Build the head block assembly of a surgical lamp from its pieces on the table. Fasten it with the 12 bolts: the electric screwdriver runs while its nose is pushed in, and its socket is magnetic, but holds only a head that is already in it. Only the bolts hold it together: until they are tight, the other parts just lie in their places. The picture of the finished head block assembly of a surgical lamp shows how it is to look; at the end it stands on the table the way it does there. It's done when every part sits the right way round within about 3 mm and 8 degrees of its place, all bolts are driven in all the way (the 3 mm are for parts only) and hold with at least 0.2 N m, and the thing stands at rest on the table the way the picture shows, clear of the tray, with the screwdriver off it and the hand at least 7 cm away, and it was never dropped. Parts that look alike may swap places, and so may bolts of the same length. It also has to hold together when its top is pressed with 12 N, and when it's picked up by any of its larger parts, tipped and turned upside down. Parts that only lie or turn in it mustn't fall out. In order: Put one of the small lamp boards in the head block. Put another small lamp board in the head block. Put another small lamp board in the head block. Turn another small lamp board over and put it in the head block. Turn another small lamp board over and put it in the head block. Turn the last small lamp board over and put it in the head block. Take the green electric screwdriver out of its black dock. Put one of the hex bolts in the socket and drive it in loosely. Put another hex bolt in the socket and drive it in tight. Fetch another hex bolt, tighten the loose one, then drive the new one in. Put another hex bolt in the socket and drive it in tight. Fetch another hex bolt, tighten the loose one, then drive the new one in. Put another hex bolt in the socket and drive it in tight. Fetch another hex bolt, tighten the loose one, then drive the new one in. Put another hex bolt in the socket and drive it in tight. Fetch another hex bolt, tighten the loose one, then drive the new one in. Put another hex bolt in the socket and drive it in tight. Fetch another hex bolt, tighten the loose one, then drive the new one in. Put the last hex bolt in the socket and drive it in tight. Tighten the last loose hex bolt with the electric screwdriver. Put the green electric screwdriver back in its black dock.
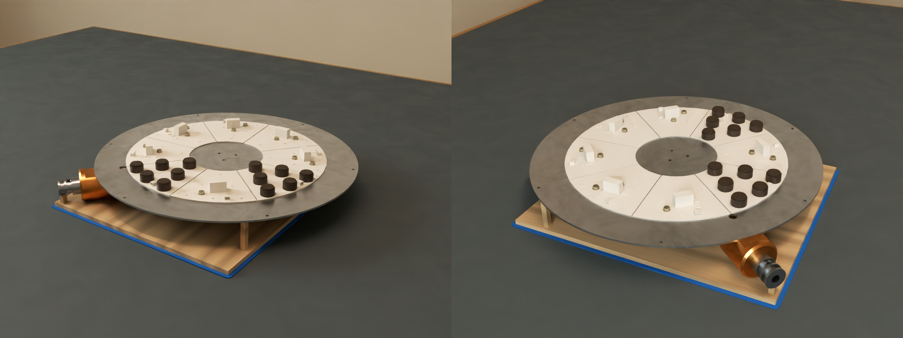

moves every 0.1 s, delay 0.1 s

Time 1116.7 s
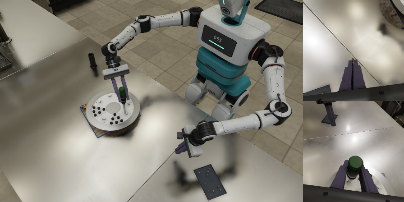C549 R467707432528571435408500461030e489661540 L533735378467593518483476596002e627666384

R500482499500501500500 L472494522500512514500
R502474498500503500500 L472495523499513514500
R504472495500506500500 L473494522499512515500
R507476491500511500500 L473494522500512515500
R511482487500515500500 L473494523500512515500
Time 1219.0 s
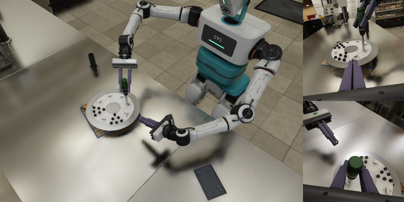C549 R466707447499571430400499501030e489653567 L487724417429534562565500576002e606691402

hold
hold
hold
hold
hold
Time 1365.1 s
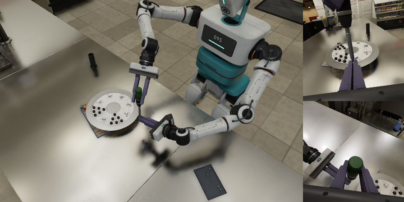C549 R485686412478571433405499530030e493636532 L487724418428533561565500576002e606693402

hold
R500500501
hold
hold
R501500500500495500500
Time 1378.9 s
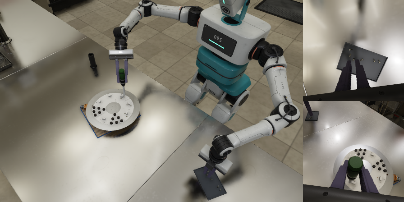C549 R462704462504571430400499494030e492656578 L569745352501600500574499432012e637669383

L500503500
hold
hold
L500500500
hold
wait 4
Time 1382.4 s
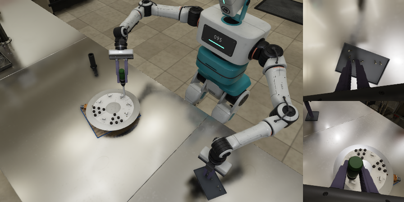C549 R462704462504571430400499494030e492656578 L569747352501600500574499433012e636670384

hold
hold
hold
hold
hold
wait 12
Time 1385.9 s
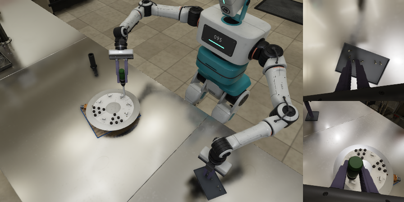C549 R462704462504571430400499494030e492656578 L569747352501600500574499433012e636670384

hold
hold
hold
hold
hold
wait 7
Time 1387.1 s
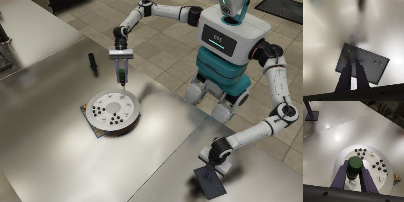C549 R462704462504571430400499494030e492656578 L569747352501600500574499433012e636670384

hold
hold
hold
hold
hold
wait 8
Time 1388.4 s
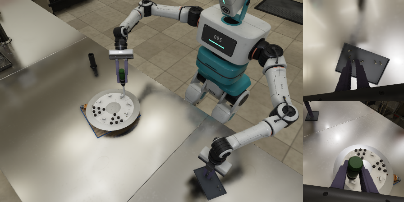C549 R462704462504571430400499494030e492656578 L569747352501600500574499433012e636670384

hold
hold
hold
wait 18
R500500500 L500501500
R501501500 L500504500
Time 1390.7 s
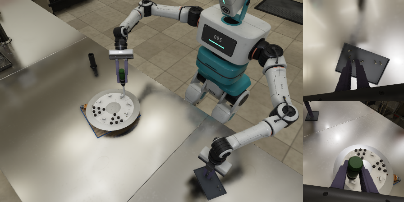C549 R462704462504571430400499494030e492656578 L569747352501600500574499433012e636670384

R501502500 L501506500
R501503500 L501507500
L500505500500500500488
hold
R500500500 L500501500
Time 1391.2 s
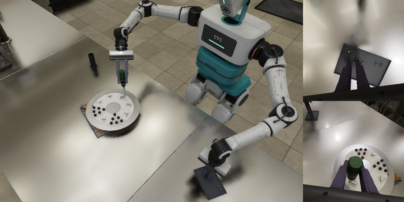C549 R463705462504571430400499494030e492656578 L569750352501600500574499433012e636671384

R499500500
R499500500 L500501500
R500500499
R501500499
R501501500
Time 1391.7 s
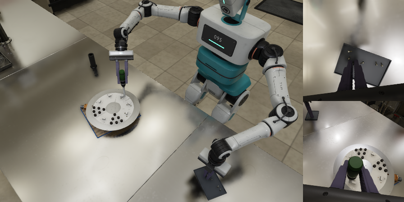C549 R462706462504571430400499494030e492656578 L569750352501600500574499433006e636671384

R501502500
R500502500
R500501500
R500501500
hold
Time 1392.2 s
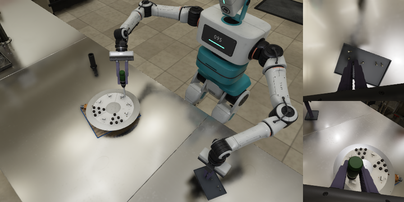C549 R463707462503571430400499494030e492657578 L569750352501600500574499433006e636671384

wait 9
L500500500
R500502500 L500496500
R500504500 L500491500500498500500
R500505500 L499491500500493500500
R500505500 L499496500500488500500
R500506500 L499499500500486500500
R500506500 L499500501500484500500
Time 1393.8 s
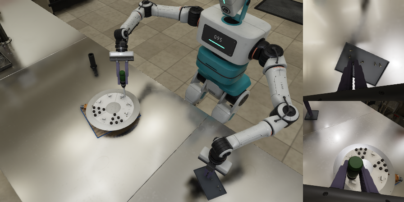C549 R463707462503571429400499494030e492657578 L569747352501600500580500441006e636670384

L498500501500483500500
R500506500 L498500501500484500500
L498500501500485500500
L499501501500486500500
L499502500500490500500
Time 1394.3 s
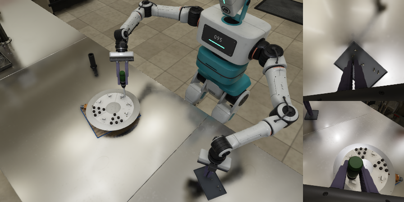C549 R463707462503571429400499494030e492657578 L568747353501600500595500468006e636670384

L499504500500494500500
L499507500500497500500
L500509500500499500514
L500506499500500500504
hold
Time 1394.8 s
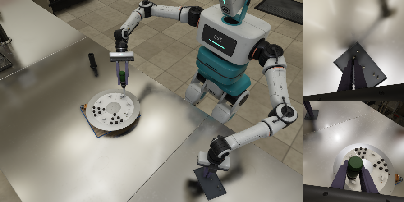C549 R463708462503571429400499494030e492657578 L568750353500600500598500479006e636672384

L500501500
L500501500
R500505500
hold
hold
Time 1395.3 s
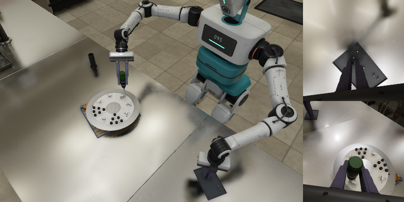C549 R463708462503571429400499494030e492657578 L568750353501600500598499478010e636672384

R500505500 L499500500
L499495500
L499491500500502500500
L499492499499506501500
R500505500 L498496499498511501500
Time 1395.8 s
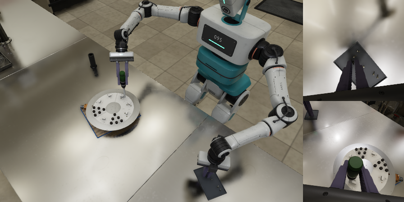C549 R463708462503571429400499494030e492657578 L568748353501600500597499477010e636671384

Re500497499 L498499498497514501500
L498500498497516501500
R500505500 L498501498497517502500
L498502499497516501500
L498500498497515501500
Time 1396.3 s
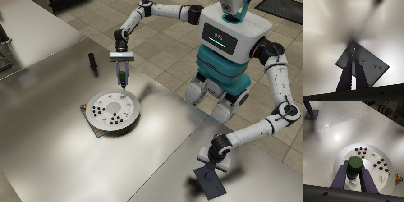C549 R463708462503571429400499494030e492656578 L567747352497600495588500452010e638669384

R500505500 L497500499498514501500
L499501499498510501500
L499501499499506501500
L499500500500503500500
L499500500500501500500
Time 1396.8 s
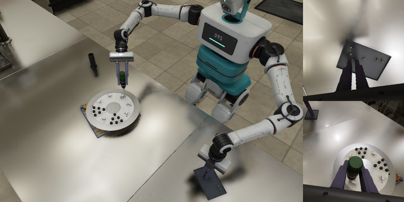C549 R463708462503571429400499494030e492656578 L566747351494599492575499434010e640669384

hold
hold
hold
hold
hold
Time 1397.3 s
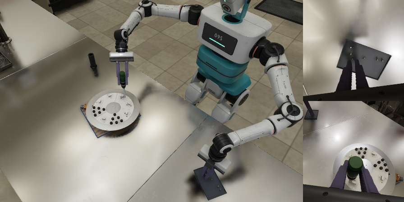C549 R463708462503571429400499494030e492656578 L566747351494599492574500433010e640669384

hold
hold
hold
hold
hold
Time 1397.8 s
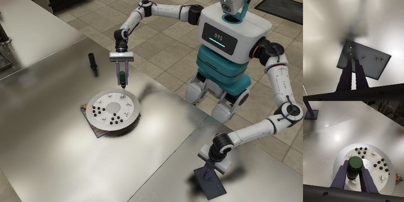C549 R463708462503571429400499494030e492656578 L566747351494599492574500433010e640669384

hold
hold
hold
hold
hold
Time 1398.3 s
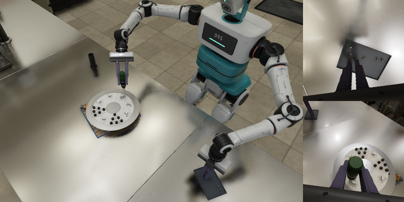C549 R463708462503571429400499494030e492656578 L566747351494599492574500433010e640669384

hold
hold
hold
hold
hold
